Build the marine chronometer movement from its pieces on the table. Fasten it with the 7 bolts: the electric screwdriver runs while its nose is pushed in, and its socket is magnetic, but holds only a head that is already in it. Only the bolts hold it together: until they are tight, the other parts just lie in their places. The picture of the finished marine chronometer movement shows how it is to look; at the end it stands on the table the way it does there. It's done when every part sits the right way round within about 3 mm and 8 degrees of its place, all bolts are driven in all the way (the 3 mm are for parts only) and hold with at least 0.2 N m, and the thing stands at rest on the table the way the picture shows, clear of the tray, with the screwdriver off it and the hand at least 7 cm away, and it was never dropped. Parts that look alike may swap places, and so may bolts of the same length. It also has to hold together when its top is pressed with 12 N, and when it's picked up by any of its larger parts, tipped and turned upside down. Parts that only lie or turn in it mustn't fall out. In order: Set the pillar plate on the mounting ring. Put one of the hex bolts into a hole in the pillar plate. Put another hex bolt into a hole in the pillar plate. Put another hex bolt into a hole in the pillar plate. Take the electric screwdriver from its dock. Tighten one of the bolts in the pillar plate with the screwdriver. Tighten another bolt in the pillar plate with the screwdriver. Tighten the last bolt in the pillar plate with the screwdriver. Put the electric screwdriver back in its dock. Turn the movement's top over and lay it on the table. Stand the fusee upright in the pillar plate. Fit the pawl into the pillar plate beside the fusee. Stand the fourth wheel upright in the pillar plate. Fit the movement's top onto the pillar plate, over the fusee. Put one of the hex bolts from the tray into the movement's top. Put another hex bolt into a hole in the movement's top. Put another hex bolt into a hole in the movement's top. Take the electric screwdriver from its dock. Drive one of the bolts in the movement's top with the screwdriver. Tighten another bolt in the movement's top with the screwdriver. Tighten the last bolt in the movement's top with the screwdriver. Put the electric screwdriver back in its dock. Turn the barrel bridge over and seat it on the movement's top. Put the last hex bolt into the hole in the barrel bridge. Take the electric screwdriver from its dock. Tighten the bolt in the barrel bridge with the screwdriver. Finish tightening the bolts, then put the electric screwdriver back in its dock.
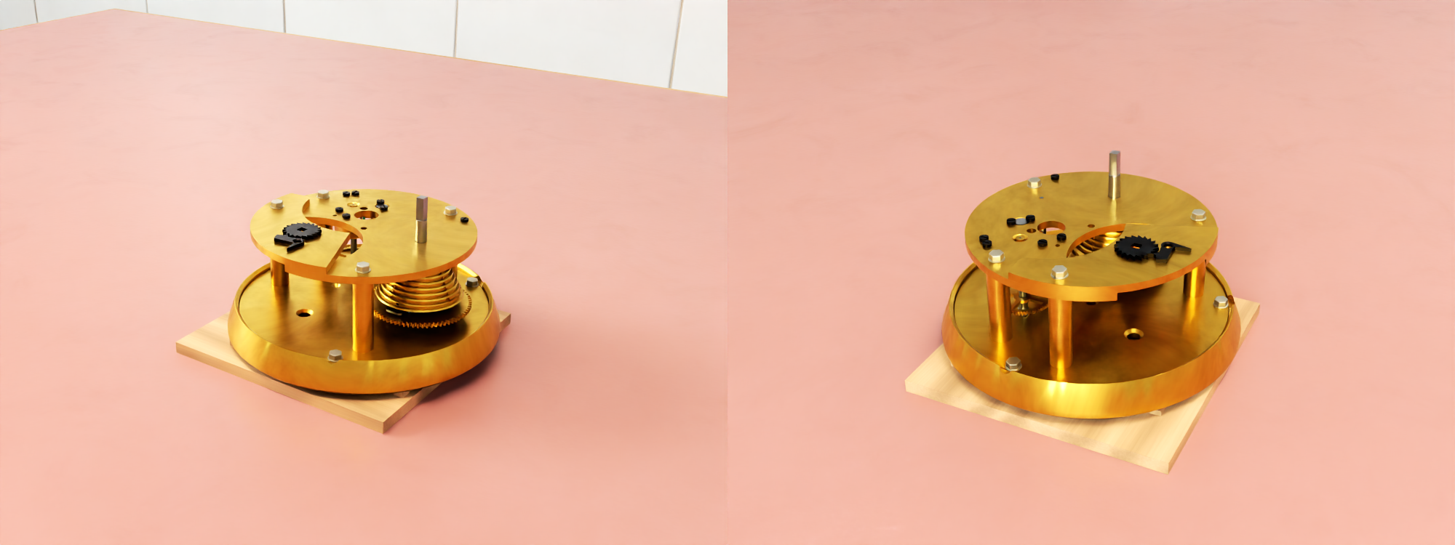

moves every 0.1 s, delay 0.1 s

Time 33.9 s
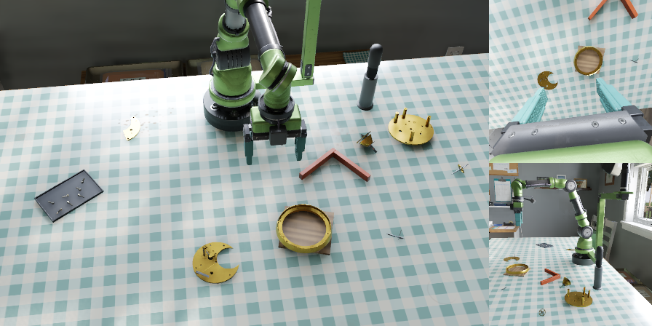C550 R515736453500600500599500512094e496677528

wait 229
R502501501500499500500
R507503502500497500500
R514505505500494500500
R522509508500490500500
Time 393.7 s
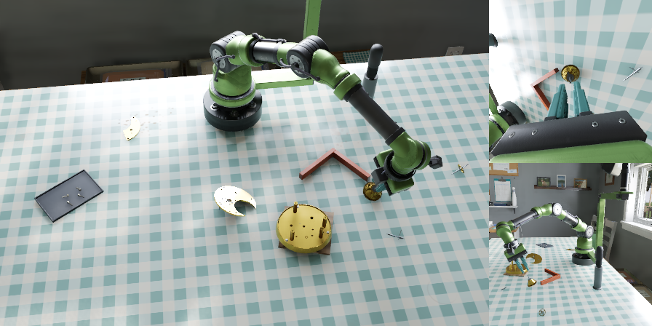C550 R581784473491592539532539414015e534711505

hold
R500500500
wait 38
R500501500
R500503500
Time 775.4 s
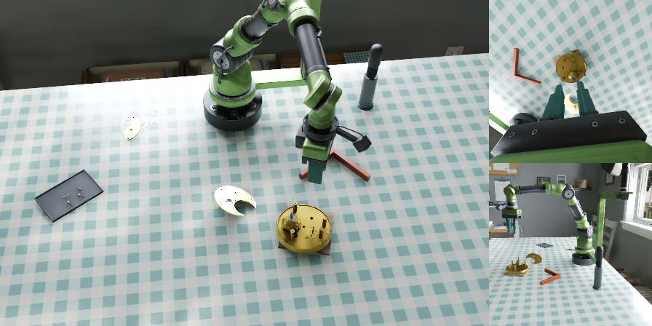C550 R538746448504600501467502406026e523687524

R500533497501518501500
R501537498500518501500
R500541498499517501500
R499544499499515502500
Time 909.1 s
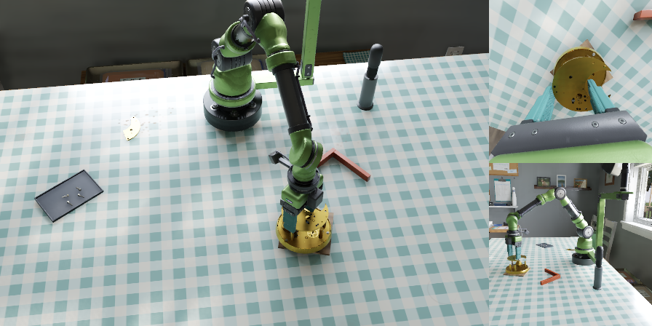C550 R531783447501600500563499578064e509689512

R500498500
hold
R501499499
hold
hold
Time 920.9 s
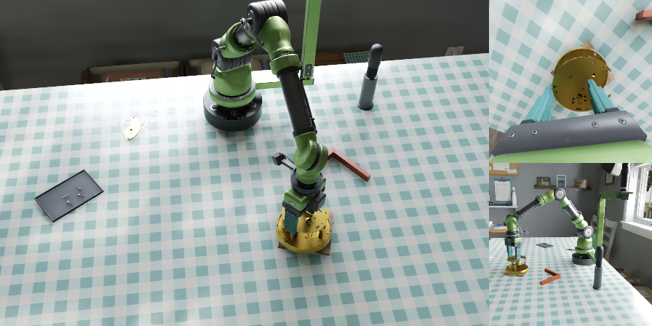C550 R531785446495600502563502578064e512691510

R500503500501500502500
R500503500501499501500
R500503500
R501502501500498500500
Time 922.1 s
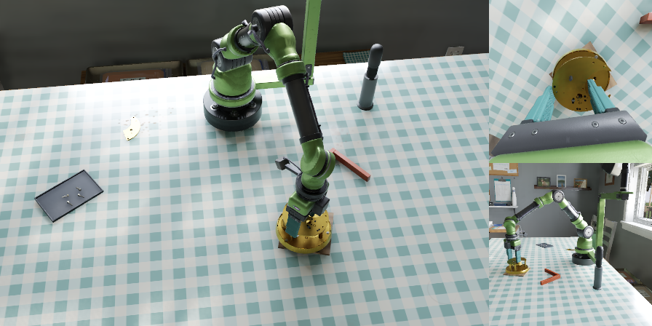C550 R532788447491600503559502580064e513693509

hold
R499501500
hold
hold
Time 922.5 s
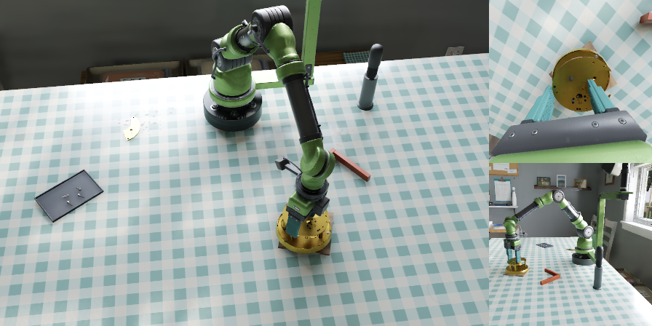C550 R532788447492600503559502580064e513693509

hold
hold
hold
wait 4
R500500501
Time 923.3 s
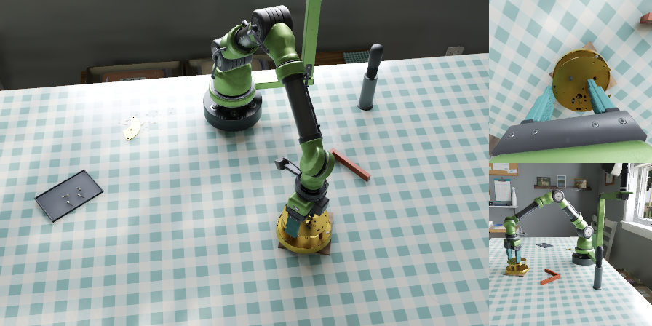C550 R532788447492600503560502580064e513693509

R500499501
R500498500
R500497499
hold
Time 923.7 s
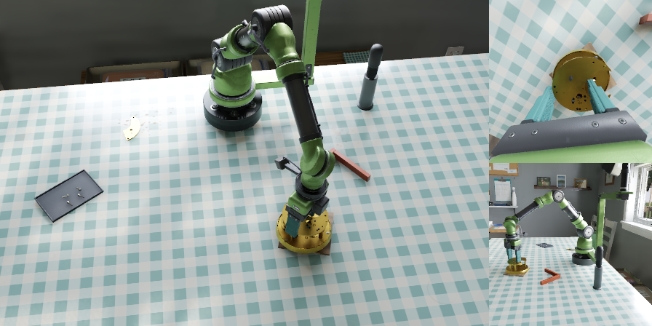C550 R532788447491600504560502580064e513693509

R500499500
hold
R500500500
hold
R500501500
R500502501
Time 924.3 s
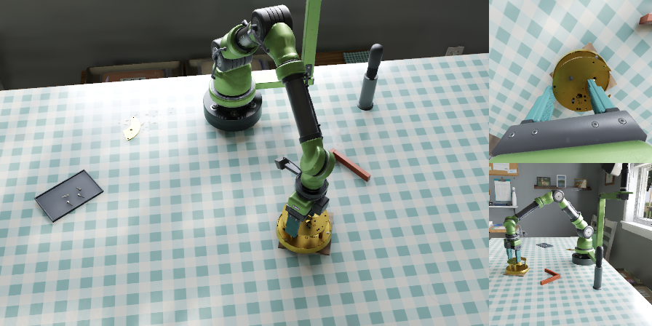C550 R532788447491600503560502580064e513693509

hold
hold
hold
hold
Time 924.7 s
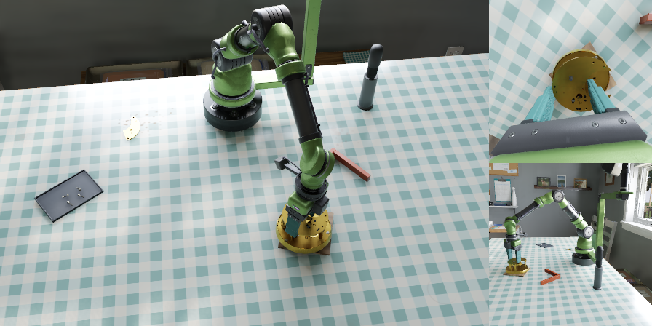C550 R532788447492600503560502580064e513693509

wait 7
R500500500
R500499500
R499497499
hold
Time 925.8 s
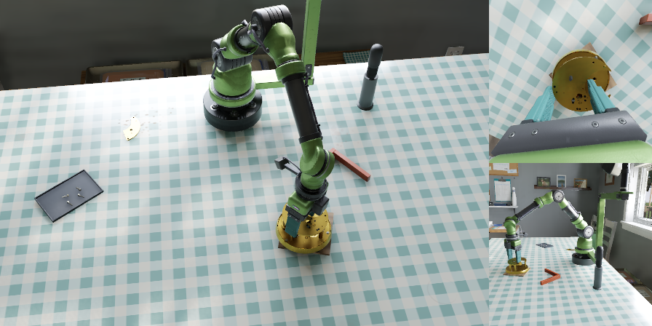C550 R532788447491600504560502580064e513693509

R500498500
hold
R500499500500501499500
R500500500
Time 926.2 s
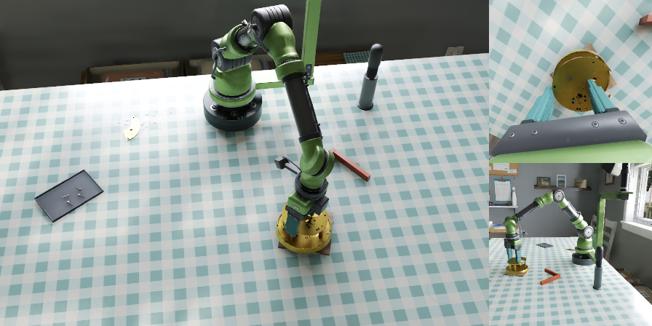C550 R531787447491600503560502580064e513692509

R500501500
R500502500
R500502500
hold
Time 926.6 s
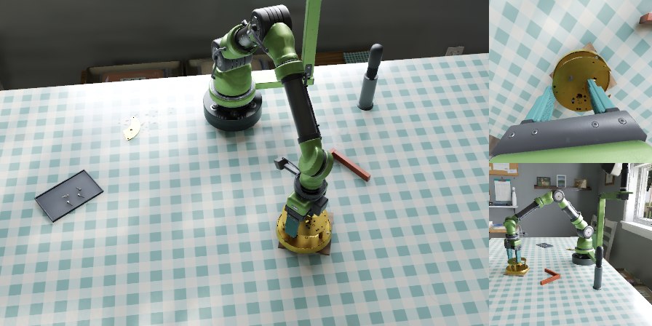C550 R531788447492600504560502580064e513693509

R500502500
hold
hold
hold
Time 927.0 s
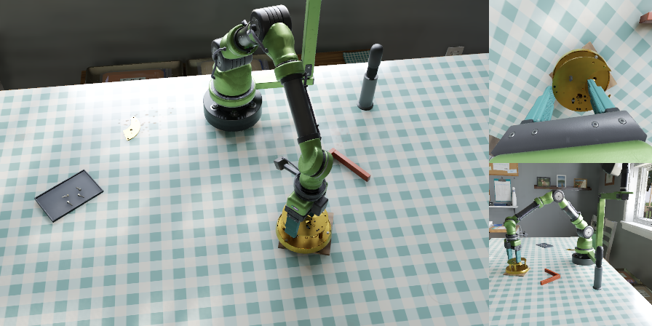C550 R531788447493600503560502580064e513693509

hold
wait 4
R500501500
R500500500
R500499500
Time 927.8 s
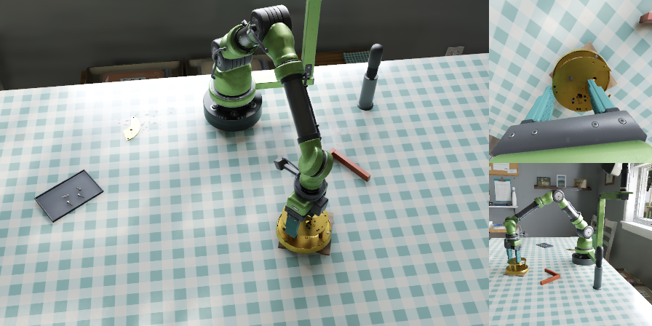C550 R532788447493600504560502580064e513693509

R500498500
R500498500
R500498500500499500500
hold
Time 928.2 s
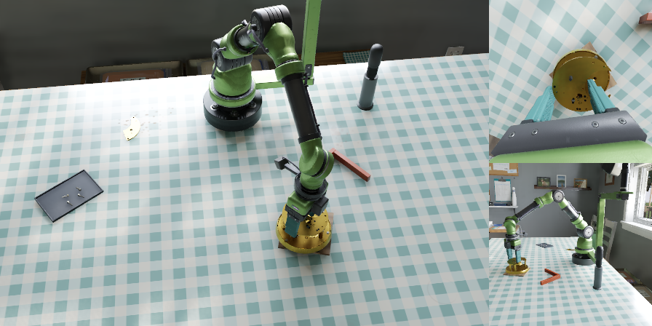C550 R531788447492600504560502580064e513693509

R500499500500499500500
hold
R500500500
R500501500
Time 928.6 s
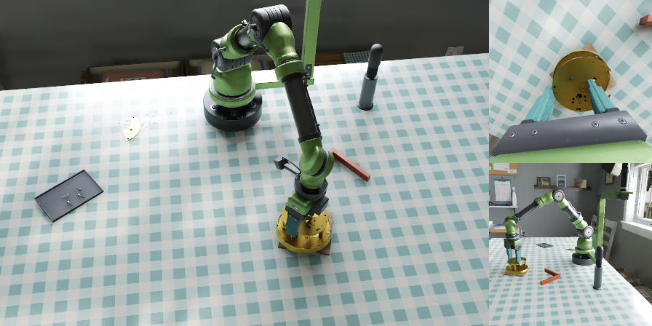C550 R531788447492600503559502581064e513692509

R500502500
hold
hold
R499501501
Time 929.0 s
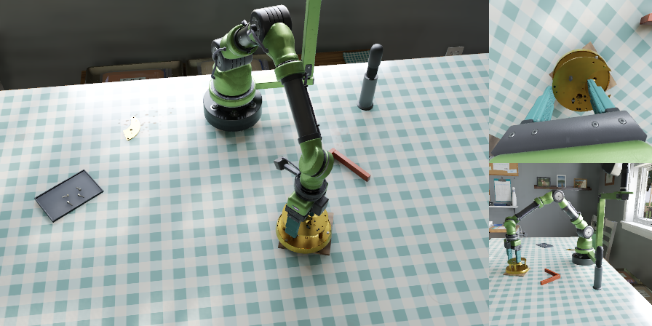C550 R532788447492600503559502581064e513693509

hold
R500501500500500501500
hold
hold
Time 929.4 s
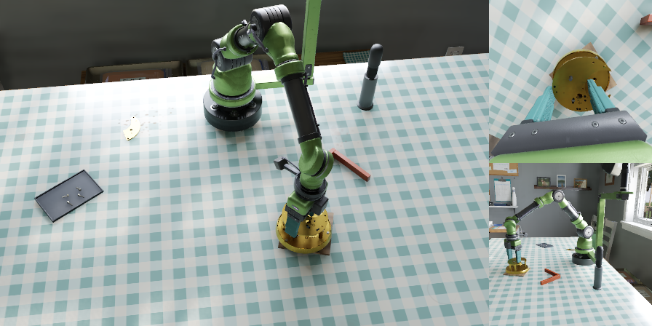C550 R532788447492600503559502581064e513693509

hold
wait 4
R499499500
R500498500
R501498499500499501500
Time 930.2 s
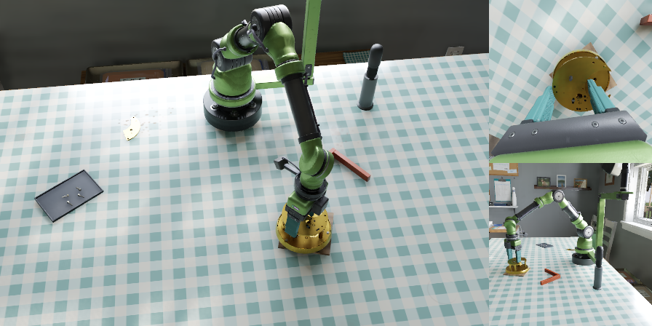C550 R531788447492600503559502581064e513692509

R502498499
hold
R501499500501499500500
hold
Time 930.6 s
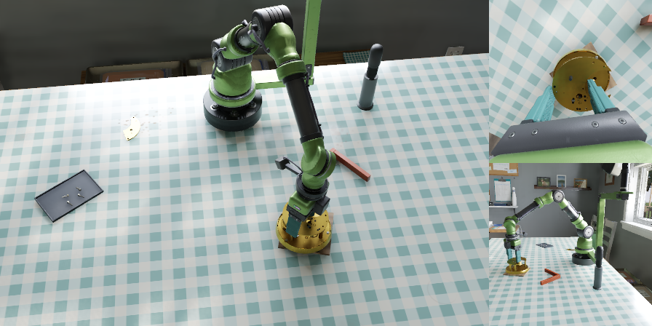C550 R532788447491600503558503581064e513693509

R501500499
R501501499
R500501500
R500501501
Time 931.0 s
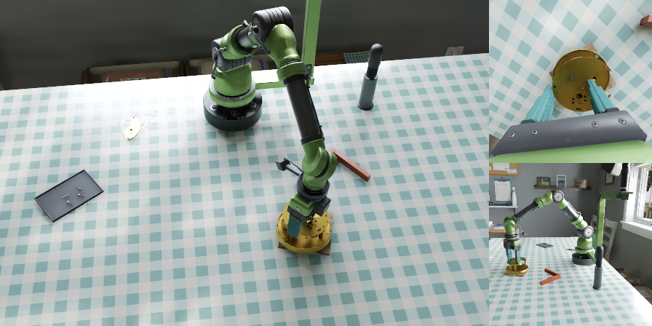C550 R532788446491599504558502582064e514693508

hold
hold
hold
hold
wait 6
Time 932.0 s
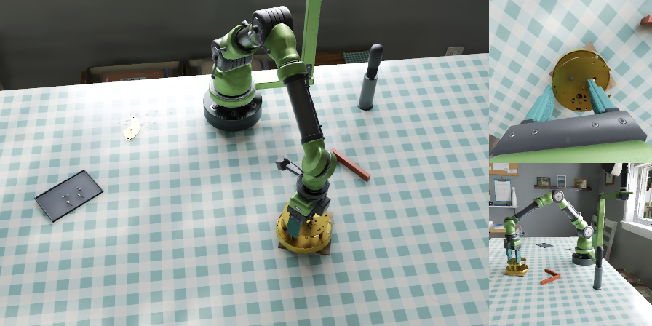C550 R532788447491599504558502582064e514693508

R500500500
R500499500
R500498500
R501497500
hold
R500499499500499500500
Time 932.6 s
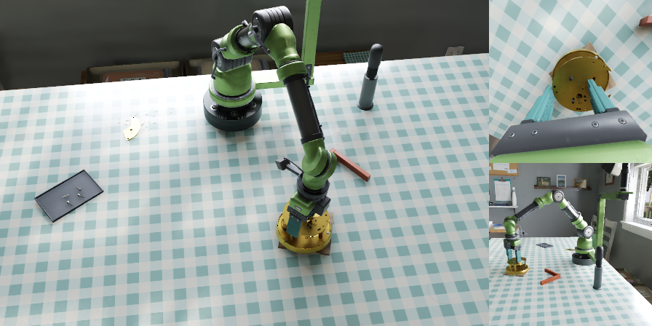C550 R532788447491599504558502582064e514693508

hold
hold
R500500500
R500501500
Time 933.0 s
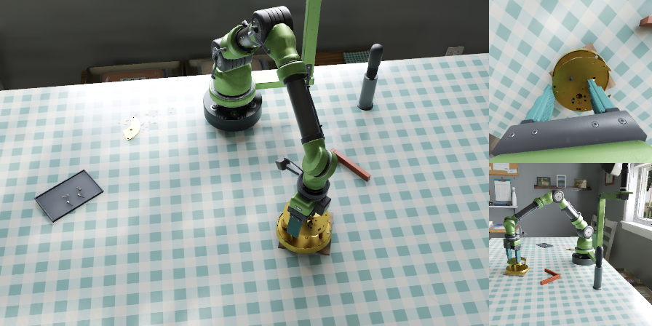C550 R532788446491599504557502582064e514693508

R501502500
hold
hold
R500501501
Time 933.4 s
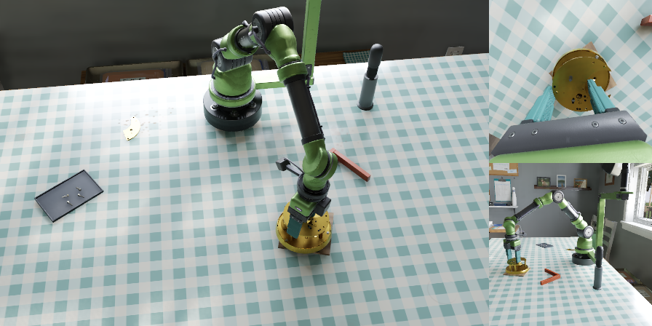C550 R532788446490599504557503582064e514693508

hold
hold
hold
hold
hold
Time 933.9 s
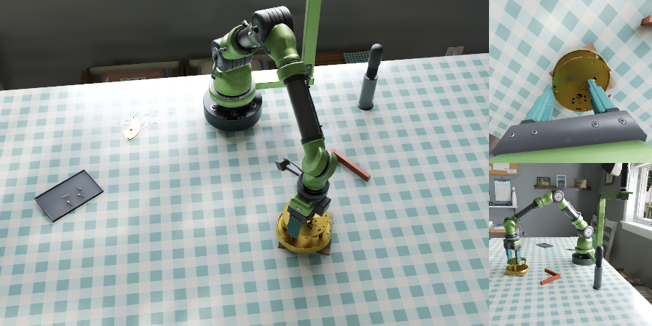C550 R532788446491599504557502582064e514693508

hold
hold
hold
hold
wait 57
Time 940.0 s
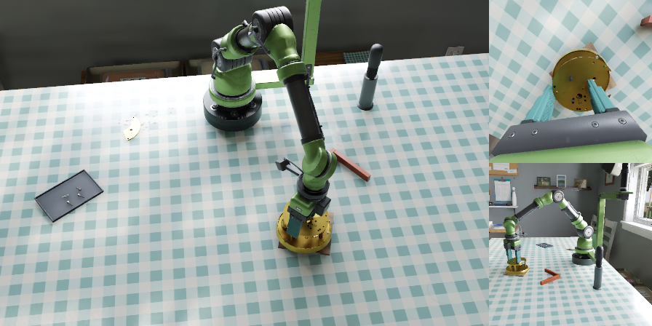C550 R532788447491599504557502582064e514693508

hold
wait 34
R500501500500501499500
R500501500499502499500
R500501500499502499500
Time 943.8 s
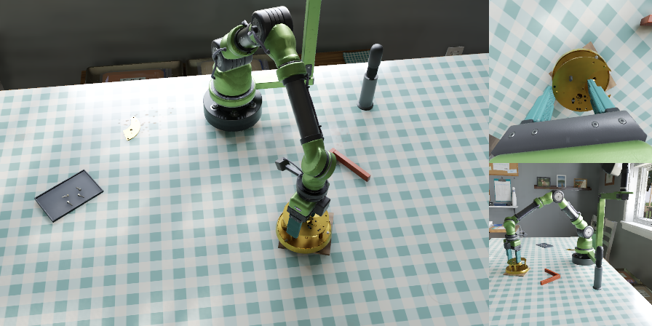C550 R532788447491600504558502582064e513693508

R499501499500502499500
R499501499500502499500
R499501500499502499500
hold
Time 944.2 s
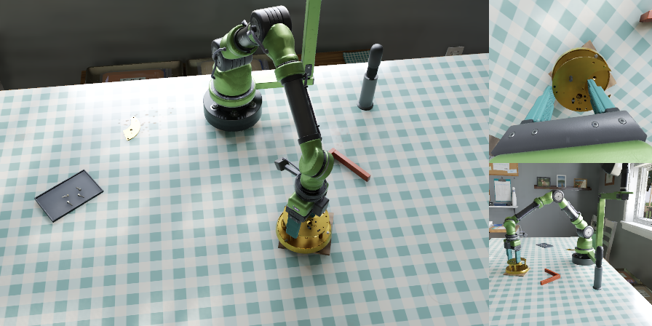C550 R532788446494600503560502580064e513693509

R498501500500502500500
R498501500500502500500
R498502500500502500500
R499502500500501500500
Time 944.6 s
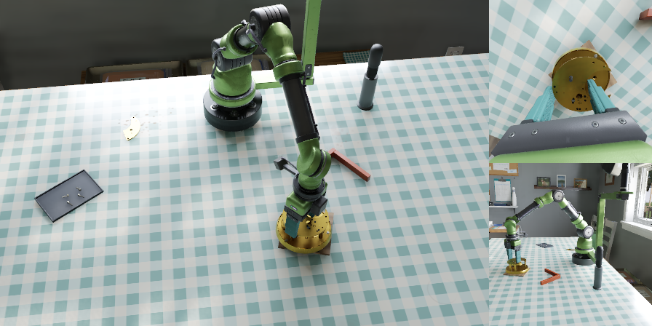C550 R532788447495600503562501578064e512692509

hold
hold
hold
hold
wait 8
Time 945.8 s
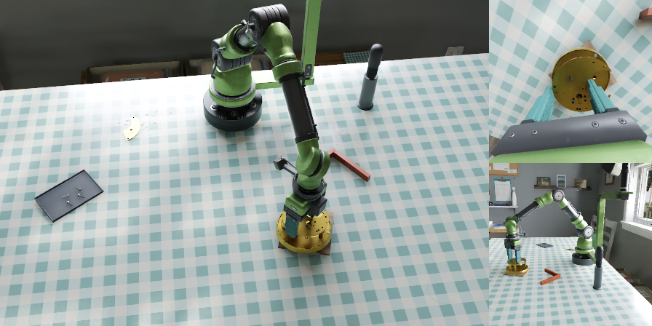C550 R532788447495600503563501578064e512692509

hold
hold
hold
hold
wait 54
